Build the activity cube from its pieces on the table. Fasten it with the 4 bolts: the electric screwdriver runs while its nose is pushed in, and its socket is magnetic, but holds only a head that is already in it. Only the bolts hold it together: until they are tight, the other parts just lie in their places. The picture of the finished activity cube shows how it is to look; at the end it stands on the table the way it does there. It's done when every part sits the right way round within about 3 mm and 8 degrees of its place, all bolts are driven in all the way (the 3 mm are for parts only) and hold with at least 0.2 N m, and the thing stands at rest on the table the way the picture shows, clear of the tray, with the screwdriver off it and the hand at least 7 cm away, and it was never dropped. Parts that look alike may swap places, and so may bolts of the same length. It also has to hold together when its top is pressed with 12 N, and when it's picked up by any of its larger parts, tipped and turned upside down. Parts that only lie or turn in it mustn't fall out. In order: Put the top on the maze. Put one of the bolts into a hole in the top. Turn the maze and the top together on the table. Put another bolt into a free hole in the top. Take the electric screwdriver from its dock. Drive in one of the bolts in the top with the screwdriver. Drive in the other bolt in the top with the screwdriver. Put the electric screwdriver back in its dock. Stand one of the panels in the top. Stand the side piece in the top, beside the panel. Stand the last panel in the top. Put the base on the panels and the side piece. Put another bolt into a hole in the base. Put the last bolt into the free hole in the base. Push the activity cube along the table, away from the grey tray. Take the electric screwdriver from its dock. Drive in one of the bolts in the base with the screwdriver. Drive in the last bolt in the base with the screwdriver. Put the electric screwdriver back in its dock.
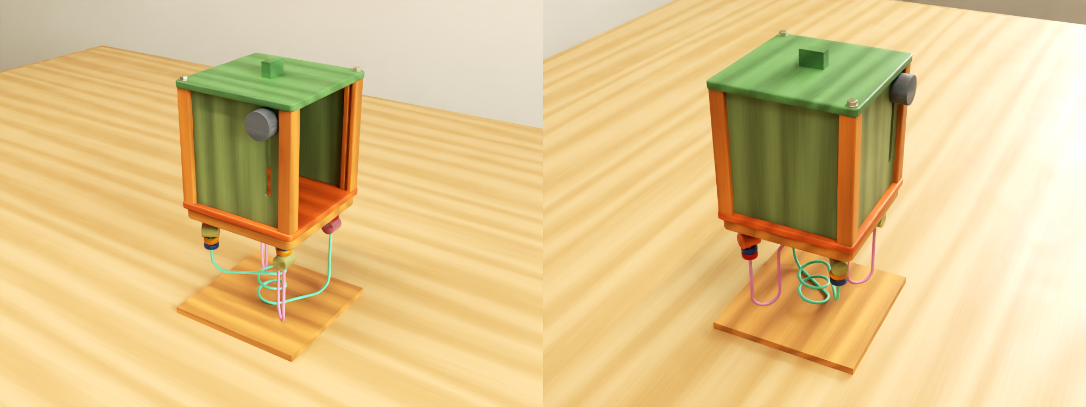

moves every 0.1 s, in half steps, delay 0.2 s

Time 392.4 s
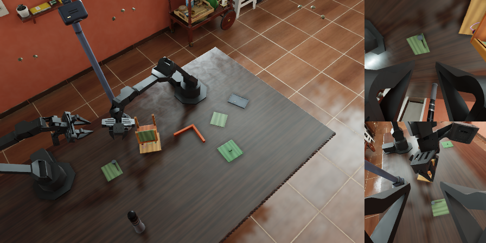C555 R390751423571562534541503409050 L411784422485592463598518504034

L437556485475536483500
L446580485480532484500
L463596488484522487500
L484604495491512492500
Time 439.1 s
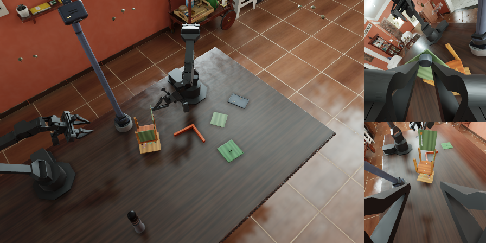C555 R390750423572561534541503409050 L458763452421534449488573567020

L496498505
L496504502
L497510500
L497514500497500500500
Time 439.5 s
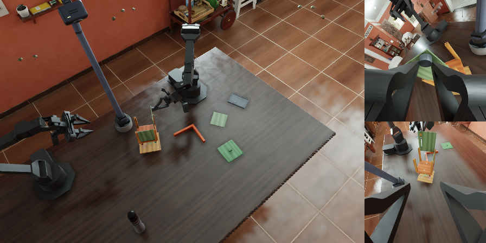C555 R390750423572561534541503409050 L458765453421533448488575565020

L497522500
L497524500
L497526500
L498528499
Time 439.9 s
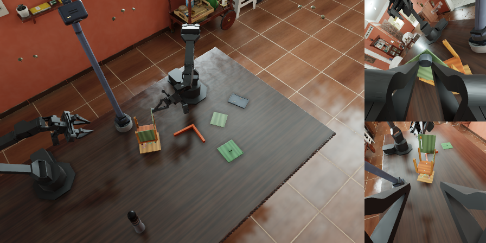C555 R390750423572561534541503409050 L458768453421533448489575565020

L498530499
L497530500
L498530499
L497528497
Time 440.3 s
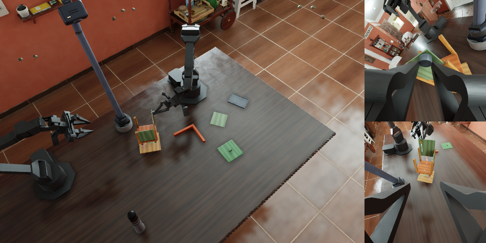C555 R390750423572561534541503409050 L458774453421533448489575565020

L497530497
L496528499
L496524499500500503500
L497520500
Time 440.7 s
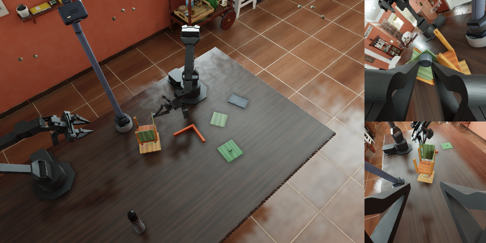C555 R390750423572561534541503409050 L458779453421533448489576565020

L498514499
L498510499
L498506499
L498506499
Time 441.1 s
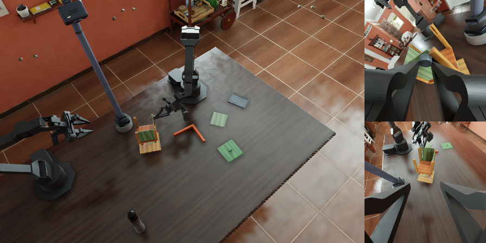C555 R390750423572561534541503409050 L457783453421533449489575565020

hold
hold
L500496500499500502500
hold
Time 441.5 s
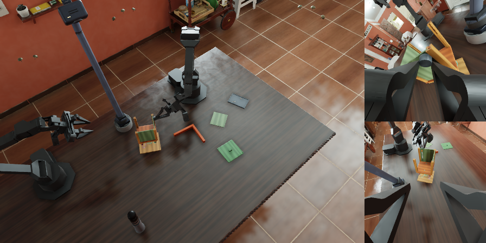C555 R390750423572561534541503409050 L457784453421533449489575565020

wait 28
L500496497
hold
hold
L500496497499500502515
L500496497499500502510
hold
hold
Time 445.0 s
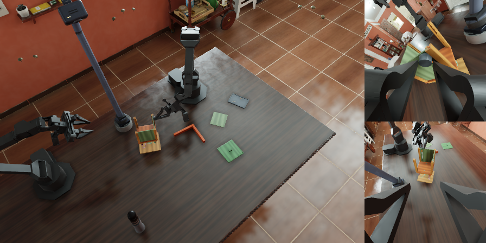C555 R390750423572561534541503409050 L457785453421533449489575565031

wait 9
L503490500
L516486500497496500500
L534478502496494502500
L549468509
L552462519497496503500
